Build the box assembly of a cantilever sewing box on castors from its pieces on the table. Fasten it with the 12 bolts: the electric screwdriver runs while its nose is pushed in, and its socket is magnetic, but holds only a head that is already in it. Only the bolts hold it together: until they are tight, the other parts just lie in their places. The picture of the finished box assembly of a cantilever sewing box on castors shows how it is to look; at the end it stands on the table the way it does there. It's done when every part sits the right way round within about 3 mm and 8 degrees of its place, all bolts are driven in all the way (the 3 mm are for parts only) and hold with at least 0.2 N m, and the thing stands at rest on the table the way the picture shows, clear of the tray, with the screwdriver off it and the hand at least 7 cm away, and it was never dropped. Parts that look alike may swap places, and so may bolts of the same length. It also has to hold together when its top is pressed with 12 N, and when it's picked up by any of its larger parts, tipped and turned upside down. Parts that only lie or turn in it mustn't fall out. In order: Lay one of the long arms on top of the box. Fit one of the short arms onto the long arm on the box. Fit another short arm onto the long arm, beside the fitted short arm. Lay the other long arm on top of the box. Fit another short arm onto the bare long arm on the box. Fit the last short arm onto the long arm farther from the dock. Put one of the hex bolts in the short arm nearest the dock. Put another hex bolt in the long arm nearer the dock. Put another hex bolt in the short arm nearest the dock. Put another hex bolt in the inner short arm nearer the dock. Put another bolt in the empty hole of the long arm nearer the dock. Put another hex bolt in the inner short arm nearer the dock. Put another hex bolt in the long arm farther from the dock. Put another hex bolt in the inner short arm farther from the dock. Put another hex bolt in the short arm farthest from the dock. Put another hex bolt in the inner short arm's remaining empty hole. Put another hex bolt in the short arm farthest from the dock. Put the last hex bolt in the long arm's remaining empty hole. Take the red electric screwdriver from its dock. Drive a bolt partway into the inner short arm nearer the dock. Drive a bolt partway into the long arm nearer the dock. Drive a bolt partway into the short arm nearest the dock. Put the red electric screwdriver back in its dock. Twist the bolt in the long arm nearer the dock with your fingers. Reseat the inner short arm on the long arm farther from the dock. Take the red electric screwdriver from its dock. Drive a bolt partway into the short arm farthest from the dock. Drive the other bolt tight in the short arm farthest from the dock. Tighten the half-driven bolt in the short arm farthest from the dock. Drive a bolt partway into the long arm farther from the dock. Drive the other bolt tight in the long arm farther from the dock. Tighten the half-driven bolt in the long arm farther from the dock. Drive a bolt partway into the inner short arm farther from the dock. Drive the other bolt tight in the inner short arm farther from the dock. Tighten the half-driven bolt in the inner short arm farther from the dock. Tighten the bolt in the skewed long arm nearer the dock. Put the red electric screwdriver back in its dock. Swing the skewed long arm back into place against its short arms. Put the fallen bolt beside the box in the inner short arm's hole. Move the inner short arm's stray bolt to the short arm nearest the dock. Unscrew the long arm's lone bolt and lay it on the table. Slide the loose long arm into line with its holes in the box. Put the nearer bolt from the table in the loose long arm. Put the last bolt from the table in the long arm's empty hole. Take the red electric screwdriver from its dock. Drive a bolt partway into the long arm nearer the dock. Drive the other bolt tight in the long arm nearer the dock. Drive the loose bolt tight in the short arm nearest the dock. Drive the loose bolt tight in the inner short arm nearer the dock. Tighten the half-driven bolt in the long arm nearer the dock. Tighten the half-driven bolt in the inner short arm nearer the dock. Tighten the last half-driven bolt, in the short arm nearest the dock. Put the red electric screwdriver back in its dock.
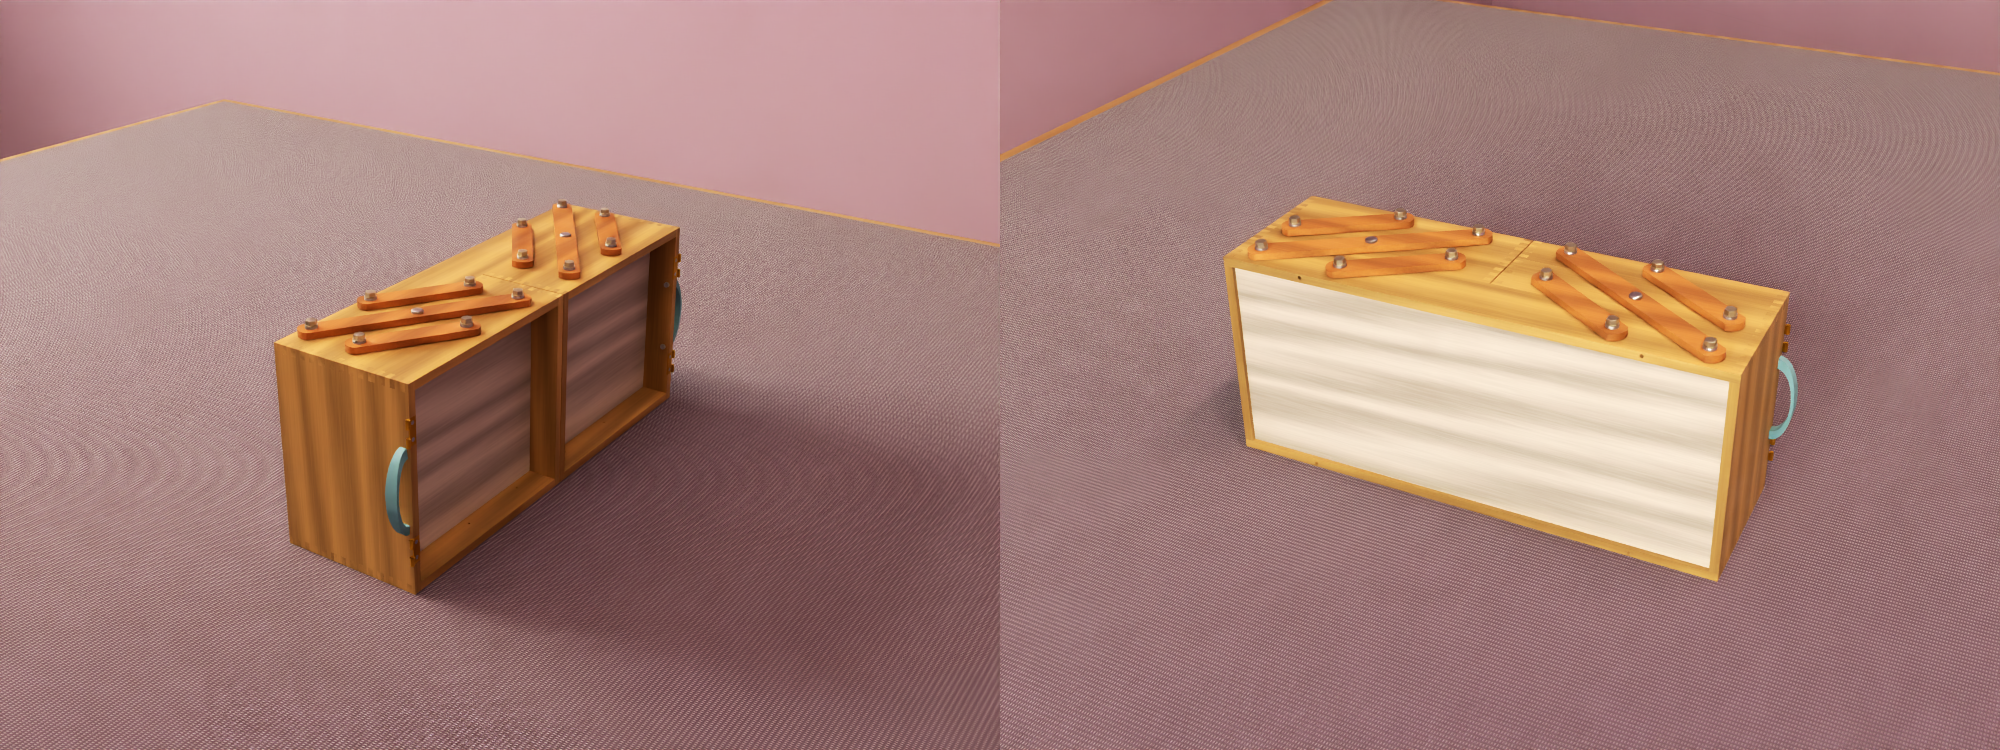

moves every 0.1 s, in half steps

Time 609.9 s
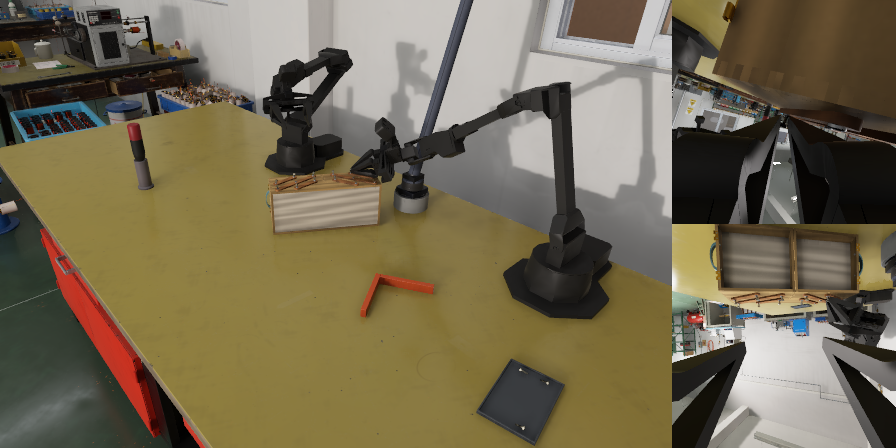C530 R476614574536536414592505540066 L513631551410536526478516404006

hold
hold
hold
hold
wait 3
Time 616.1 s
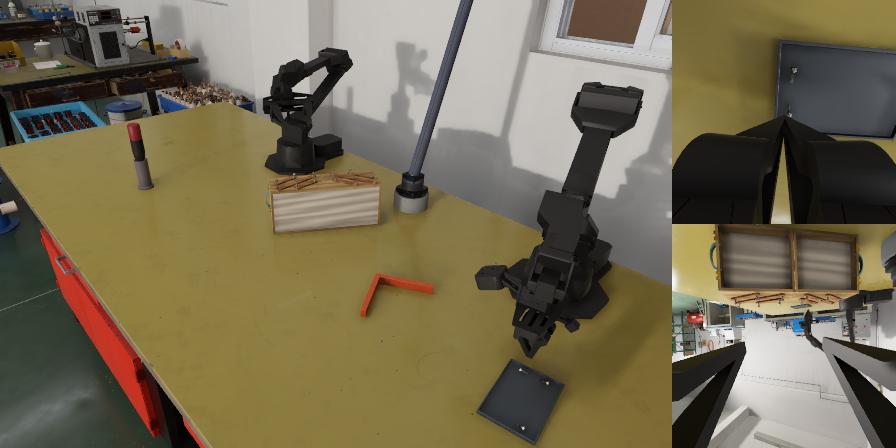C530 R476614574536536414592505540066 L588657400505600493430499429000

L499510497
hold
hold
L501500498
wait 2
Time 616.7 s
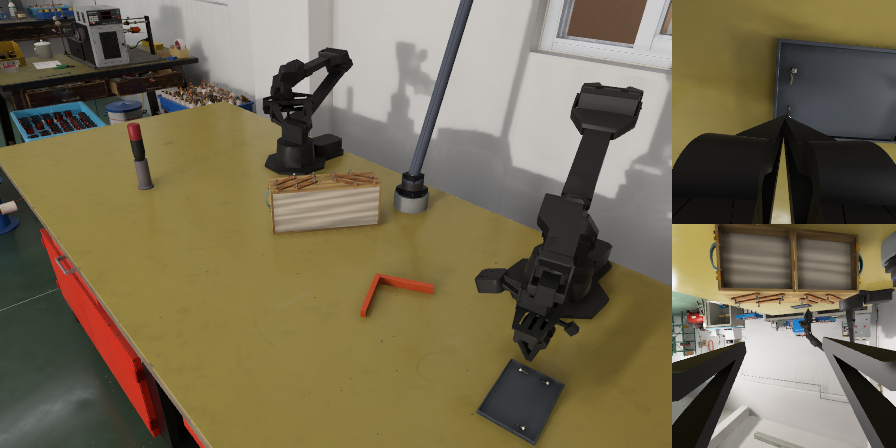C530 R476614574536536414592505540066 L588658400505600493430498429000

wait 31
L499500497
L498504499
L497510501498502499500
L496518505
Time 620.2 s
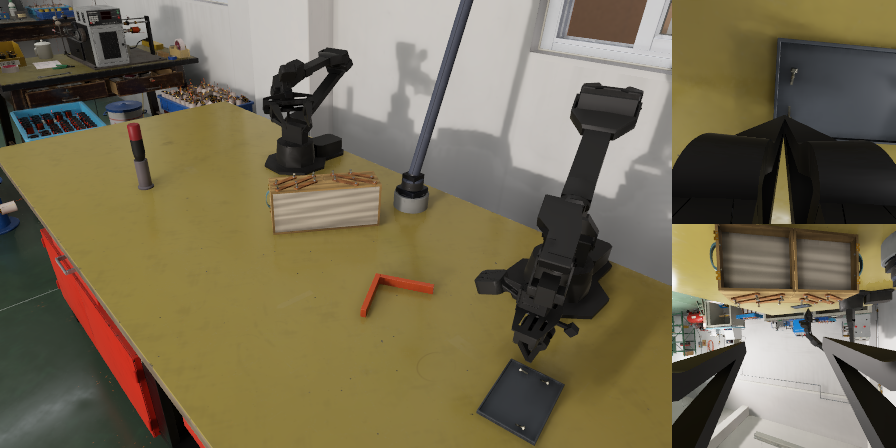C530 R476614574536536414592505540066 L588659400505600493430498429000

L496522505
L494524504
L496520500497502501500
L495514498
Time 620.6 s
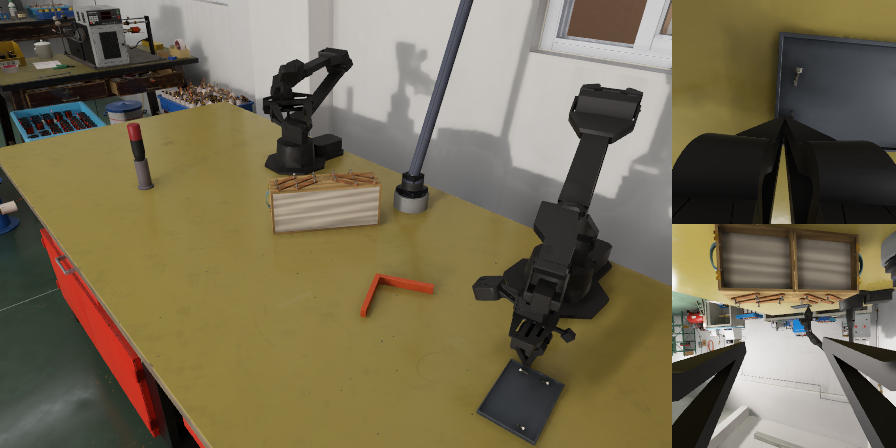C530 R476614574536536414592505540066 L588663400505600493430499429000

L494508495
L492504494
L491502491500502500500
L489500486
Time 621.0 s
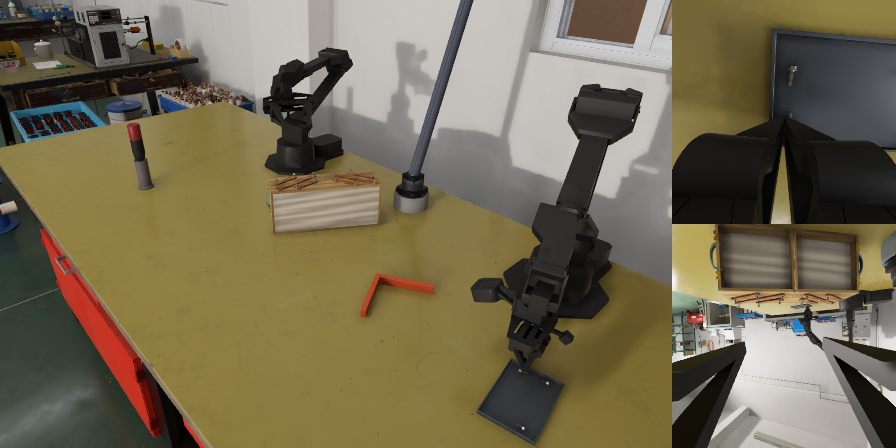C530 R476614574536536414592505540066 L587663400504600492429497430000

L486498483
L484496482
L484490482497500501500
L485480485496496500500
